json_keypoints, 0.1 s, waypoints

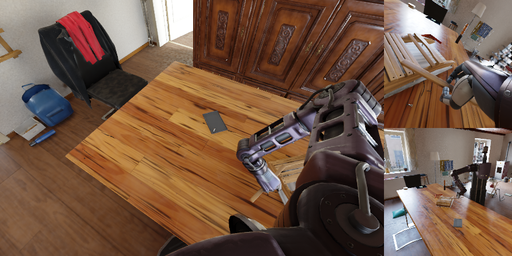R 195 -382 115, -2 -24 -97, -96 -26 9, 4, tips 15 27 90, 16 49 91, 5 38 53, -8 36 47, -18 35 43. Base. Head -24 53. Camera 118 -33 750, 55 -24 -80, -41 -91 0
{"arm": {"points": [198.1, -353.3, 231.0, 206.8, -379.4, 113.6, 183.6, -385.6, 115.7], "thumb": [14.9, 26.6, 89.9], "index": [15.5, 49.1, 91.4], "middle": [5.3, 37.5, 52.7], "ring": [-8.4, 36.2, 46.9], "little": [-18.2, 34.8, 42.7]}, "base": [0.0, 0.0, 0.000], "head": [-0.419, 0.926]}

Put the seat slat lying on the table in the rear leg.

{"arm": {"points": [185.9, -420.8, 234.9, 185.9, -447.6, 117.5, 166.1, -449.4, 119.7], "thumb": [14.8, 32.5, 87.2], "index": [16.5, 43.5, 88.7], "middle": [5.3, 37.6, 52.6], "ring": [-8.6, 35.8, 46.5], "little": [-17.9, 34.8, 42.6]}, "base": [0.2, 0.6, 0.001], "head": [-0.415, 0.926]}
